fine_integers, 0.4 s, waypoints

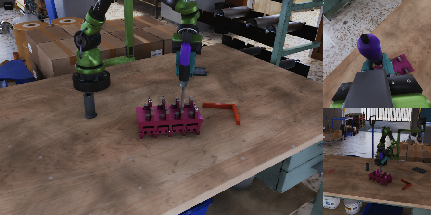R 546 107 243, 56 -46 -69, -64 -77 0, 31. Camera 1270 -463 631, -72 49 -49, 55 84 2
54591,10739,24260,25056,-9150,10727,3128

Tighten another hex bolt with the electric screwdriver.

54591,10739,23860,25032,-9122,10694,0
